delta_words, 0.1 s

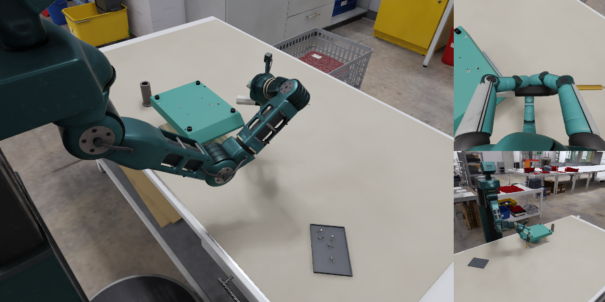R 121 612 943, 4 68 73, 84 37 -39, 15, tips 0 -7 143, 7 4 144, -28 16 153. Base. Camera 813, 0 67 74, 100 -1 0

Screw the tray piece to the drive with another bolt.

R left 24 up 18 away 5 tipaway 1 cw 1 tipleft 9 close 15t500505497i485491488m540477474 B500500500
